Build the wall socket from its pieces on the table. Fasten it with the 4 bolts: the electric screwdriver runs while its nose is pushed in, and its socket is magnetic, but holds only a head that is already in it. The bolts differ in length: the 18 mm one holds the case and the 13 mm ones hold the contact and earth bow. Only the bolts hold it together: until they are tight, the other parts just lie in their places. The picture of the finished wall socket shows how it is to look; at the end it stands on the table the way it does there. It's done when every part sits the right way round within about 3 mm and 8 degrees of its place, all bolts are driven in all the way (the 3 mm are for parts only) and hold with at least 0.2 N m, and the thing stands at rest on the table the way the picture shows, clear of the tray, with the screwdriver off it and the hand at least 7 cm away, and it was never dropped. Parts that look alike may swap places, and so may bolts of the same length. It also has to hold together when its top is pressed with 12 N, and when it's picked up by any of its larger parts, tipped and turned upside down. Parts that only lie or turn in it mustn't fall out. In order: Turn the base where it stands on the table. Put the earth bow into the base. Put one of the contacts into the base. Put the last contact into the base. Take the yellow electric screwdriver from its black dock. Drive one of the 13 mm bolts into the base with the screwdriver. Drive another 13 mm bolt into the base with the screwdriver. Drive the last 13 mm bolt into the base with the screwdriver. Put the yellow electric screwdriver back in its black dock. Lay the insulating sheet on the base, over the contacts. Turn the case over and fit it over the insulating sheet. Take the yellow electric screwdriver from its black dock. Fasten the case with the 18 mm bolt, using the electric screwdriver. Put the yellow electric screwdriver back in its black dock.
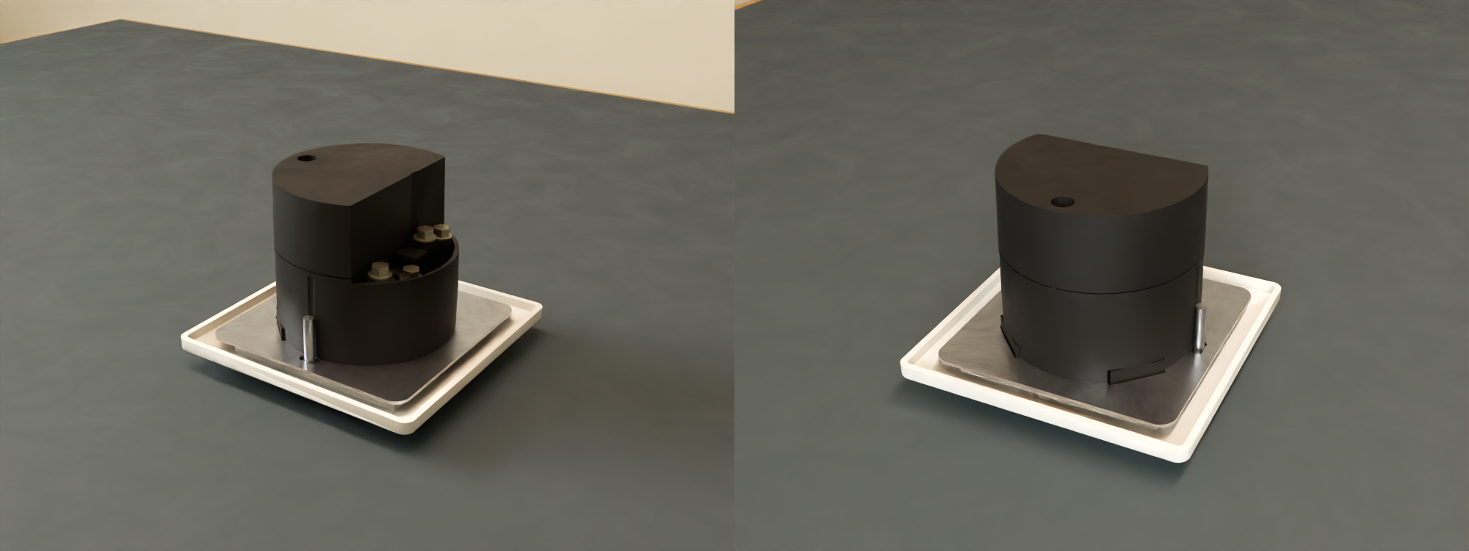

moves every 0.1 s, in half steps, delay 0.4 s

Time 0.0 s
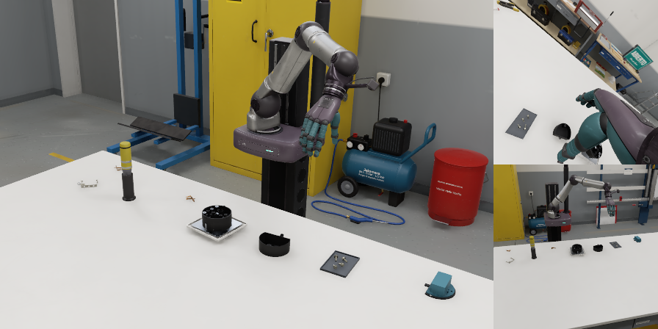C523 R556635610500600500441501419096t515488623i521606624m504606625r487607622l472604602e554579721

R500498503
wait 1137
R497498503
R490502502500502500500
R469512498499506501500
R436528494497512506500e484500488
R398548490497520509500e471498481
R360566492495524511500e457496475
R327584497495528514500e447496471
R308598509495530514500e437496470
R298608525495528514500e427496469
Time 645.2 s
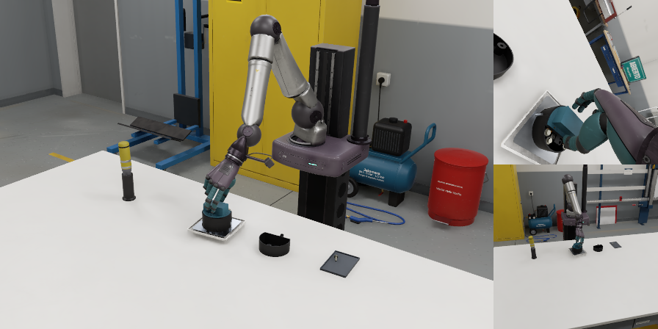C523 R480694639470595514457500410055t515512624i523581625m506582625r490540566l479539559e517573707

R504480498
hold
R501494501
hold
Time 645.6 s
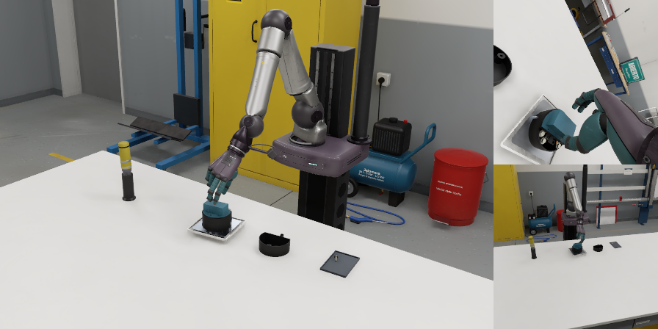C523 R482687638470595514457499410055t515512624i524581625m506582625r490540566l479539559e526568709

hold
hold
hold
hold
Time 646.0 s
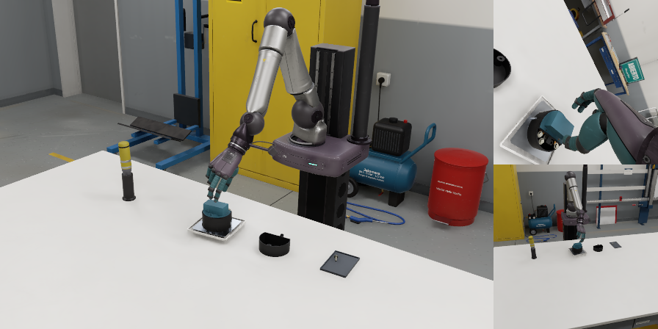C523 R482685638470595514457500410055t515512624i524581625m506582625r490540566l479539559e528567710

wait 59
Rt500498500i500503500m500502500
R501494501t500486500i500514500m500514500
R506488500499498499500t501480500i499520500m500524501
R515480495497498494500t500481499m500520500
R529478487493500487500t500488498
R547480473490500479500i500505499
R566486460484500471500
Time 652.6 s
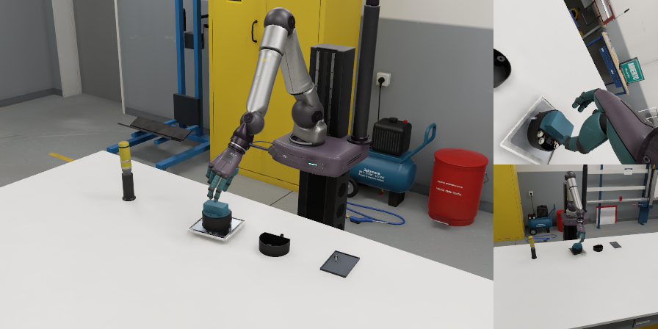C523 R482685638470595514457500410057t515511624i524583626m506583625r490540566l479539559e528567710

R581494450482500464500
R591500443478500459500
R596504440475502457500
R598508438475502457500
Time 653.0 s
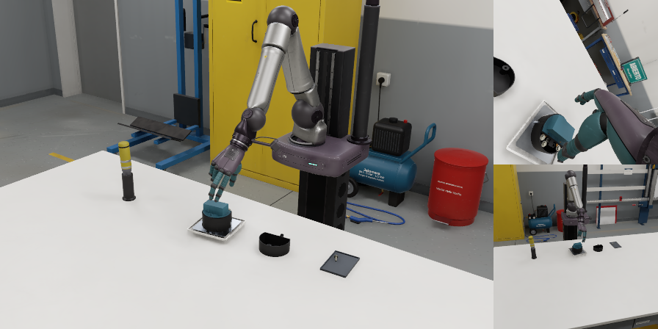C523 R486682636476596511457499410096t515488623i523603625m506606625r490540566l479539559e531566711

R596508437472504457500
R592510438472504457500
R586508439471506458500
R581504439471508458500
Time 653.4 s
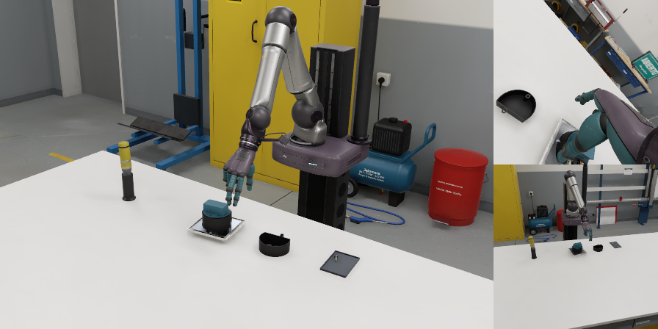C523 R501682627496600500457498410096t515488623i523604625m506606625r490540566l479539559e529567712

R575500439471512461500
R569496439469514463500
R561494439471518464500
R554494441469520465500
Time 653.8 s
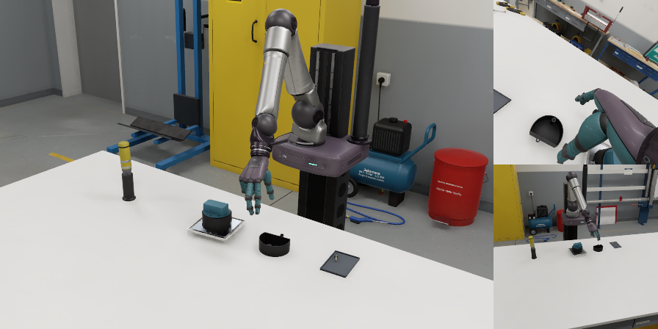C523 R517684616520597485454496411096t515488623i523604625m506606625r490540566l479539559e530568705

R545494444471524467500
R538496448471526467500
R527498451472528468500
R519500454474530469500
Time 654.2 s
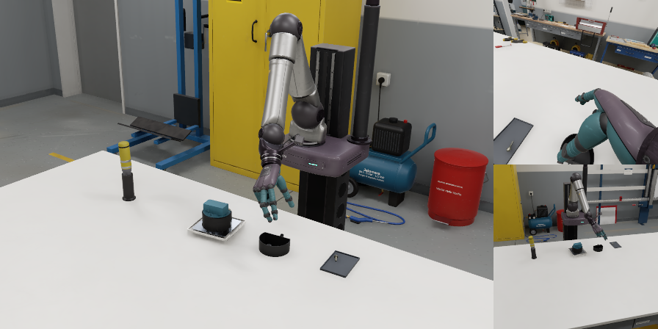C523 R530683605538587468446492416096t515488623i523604625m506606625r490540566l479539559e533570695

R510502460477534472500
R505502466480538475500
R497504472481540476500
R490506479484542479500
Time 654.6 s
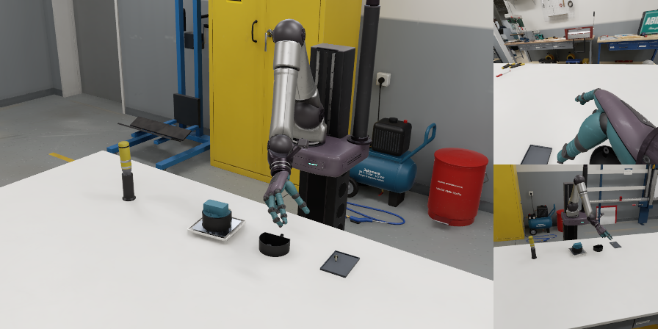C523 R537682595548572449434491426096t515488623i523604625m506606625r490540566l479539559e535574687

R483510486488544480500e532520464
R480512495493546482500
R477514503497548483500
R475516512500548486500
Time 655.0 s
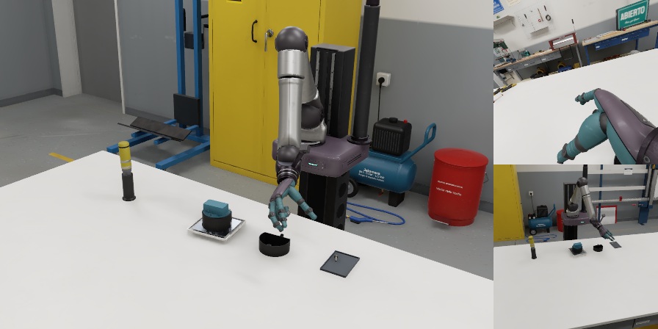C523 R538682587545557432419494441096t515488623i523604625m506606625r490540566l479539559e537578679

R474518522504548490500
R475520532508548491500
R480522541513548493500
R483524550517548494500
